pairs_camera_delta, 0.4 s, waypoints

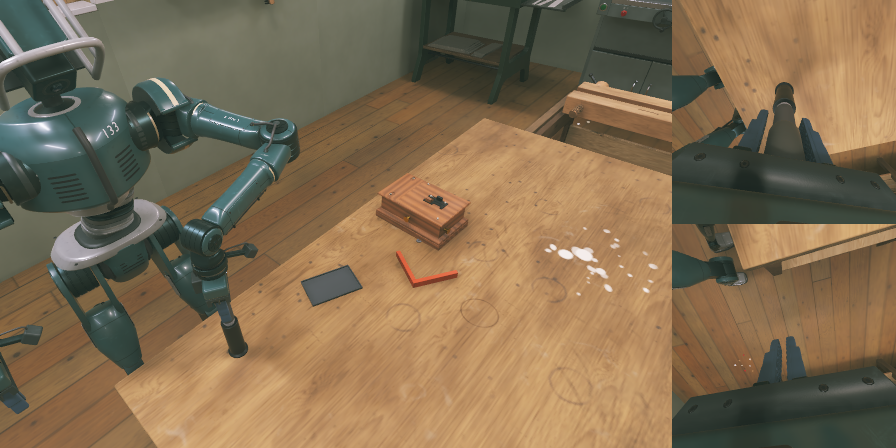R -562 314 757, 5 76 64, 72 42 -56, 9. L -247 185 951, 4 76 65, 29 61 -74, 44. Base. Camera 905, -5 -76 -65

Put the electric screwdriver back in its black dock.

R: position x=+0 y=+0 z=+0 grip=+1 | L: position x=+0 y=-2 z=-1 rotation rx=-0.1 ry=+0.0 rz=+0.0 grip=+6 | base forward=+0 left=+0 turn_left=+0.0
